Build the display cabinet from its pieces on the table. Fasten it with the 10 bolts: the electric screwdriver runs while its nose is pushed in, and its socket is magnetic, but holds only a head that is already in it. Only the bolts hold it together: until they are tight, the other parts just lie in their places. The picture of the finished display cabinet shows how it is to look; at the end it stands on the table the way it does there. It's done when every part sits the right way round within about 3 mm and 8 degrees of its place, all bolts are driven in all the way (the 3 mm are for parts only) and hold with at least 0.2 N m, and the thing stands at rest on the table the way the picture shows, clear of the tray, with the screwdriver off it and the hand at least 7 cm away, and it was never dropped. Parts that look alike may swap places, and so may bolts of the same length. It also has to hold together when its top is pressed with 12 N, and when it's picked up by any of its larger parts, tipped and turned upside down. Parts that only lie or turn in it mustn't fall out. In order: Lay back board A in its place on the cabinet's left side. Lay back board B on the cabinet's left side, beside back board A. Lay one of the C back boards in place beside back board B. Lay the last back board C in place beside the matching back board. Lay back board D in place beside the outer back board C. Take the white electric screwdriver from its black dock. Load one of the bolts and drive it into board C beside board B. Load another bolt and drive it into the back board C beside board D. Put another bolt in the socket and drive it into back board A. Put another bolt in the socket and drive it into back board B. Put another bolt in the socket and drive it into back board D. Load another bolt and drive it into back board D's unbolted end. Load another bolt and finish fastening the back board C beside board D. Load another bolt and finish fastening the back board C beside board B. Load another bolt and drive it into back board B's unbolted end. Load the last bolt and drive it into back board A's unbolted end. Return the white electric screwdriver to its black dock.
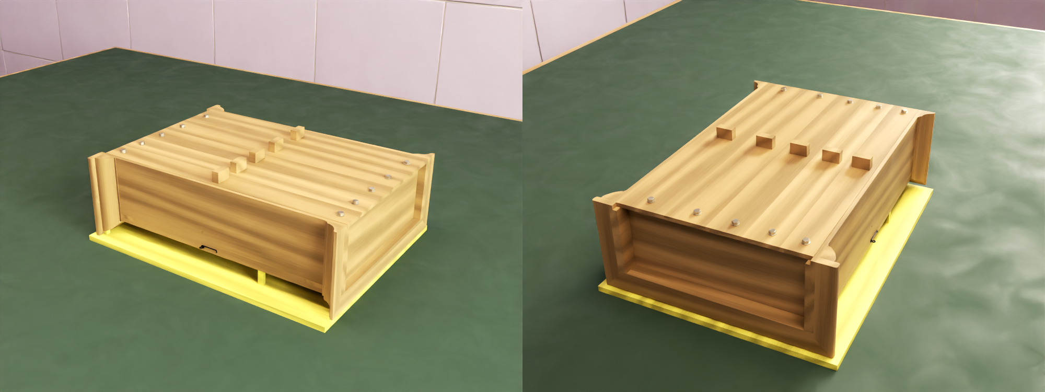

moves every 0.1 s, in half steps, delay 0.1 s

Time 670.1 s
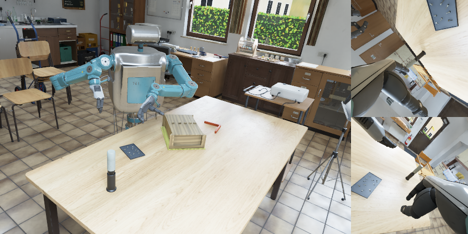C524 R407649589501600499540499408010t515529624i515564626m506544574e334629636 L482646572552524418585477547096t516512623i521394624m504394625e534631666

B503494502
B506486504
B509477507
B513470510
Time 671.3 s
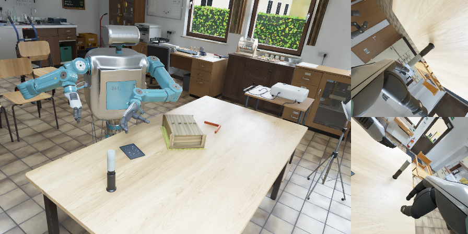C524 R386649544501600499551498414010t515529624i515564626m506544574e309629582 L464646536561524424579477556096t516512623i521394624m504394625e504631635

B526438520
B526439520
B525442519
B524445518
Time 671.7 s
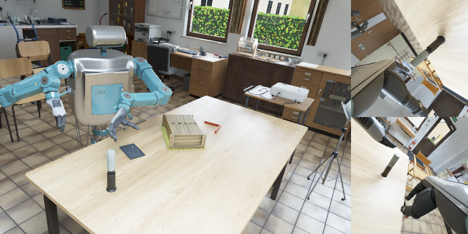C524 R377649519502600499556499417010t515529624i515564626m506544574e298629552 L455646515565524428576477561096t516512623i521394624m504394625e489631617

B522449517
B520453515
B517459513
B514466512
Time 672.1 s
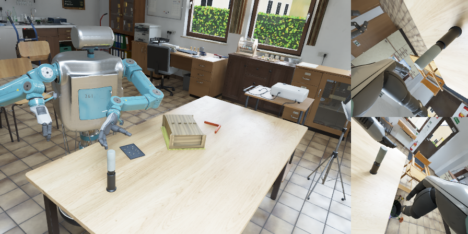C524 R371650499502600499560499420010t515529624i515564626m506544574e290629528 L449646499569524432573477565096t516512623i521394624m504394625e478631603

B512473509
B509480506
B505488504
B502495502
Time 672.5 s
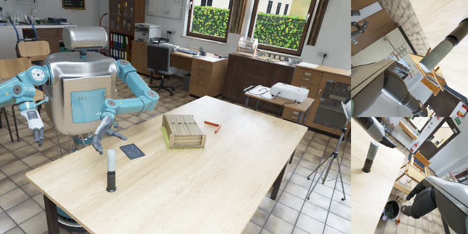C524 R369650490502600500562499421010t515529624i515564626m506544574e287629517 L447646492570524433571477566096t516512623i521394624m504394625e474631596

hold
hold
hold
hold
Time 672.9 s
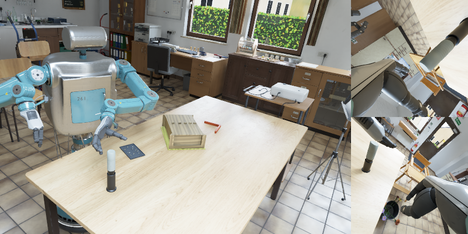C524 R369649490502600499562499421010t515529624i515564626m506544574e287629517 L447646492570524433571477566096t516512623i521394624m504394625e474631596

hold
hold
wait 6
L504512501
L514546509500498500500
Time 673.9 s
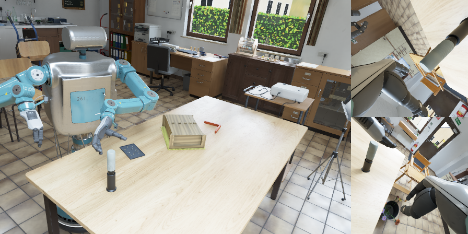C524 R369649490502600499562498421010t515529624i515564626m506544574e287629517 L447647492570524433571477566096t516512623i521394624m504394625e474632596

L521566513499496497500
L516544509
L506514502500500500500
hold
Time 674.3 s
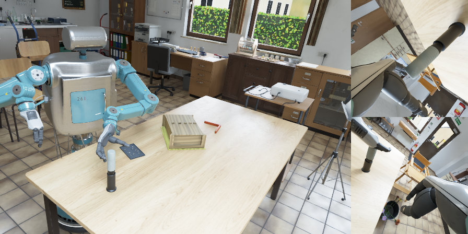C524 R369649490502600499562499421010t515529624i515564626m506544574e287629517 L450656494572523434570477568096t516512623i521394624m504394625e474637600

hold
hold
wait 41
L500506500
L500520500
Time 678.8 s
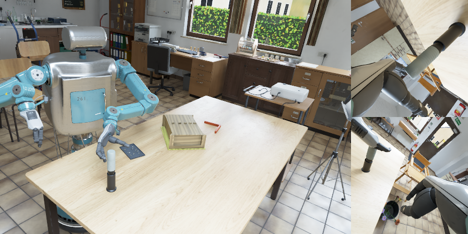C524 R369649490502600499562498421010t515529624i515564626m506544574e287629517 L450656494572523434570477568096t516512623i521394624m504394625e474637600

L500538500
L500552500
L501562498
L501564496
